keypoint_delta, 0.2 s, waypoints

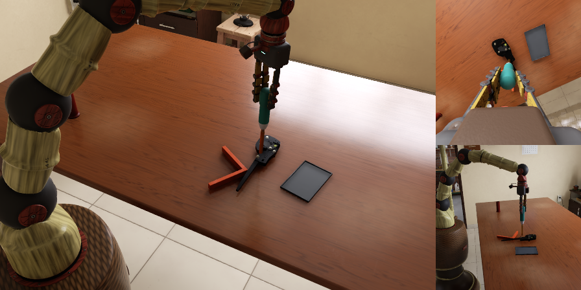R 134 659 980, -2 100 2, 54 2 -84, 36. Base. Camera 901, 0 65 76, 100 0 0

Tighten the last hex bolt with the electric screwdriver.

R494502495508501487491500514
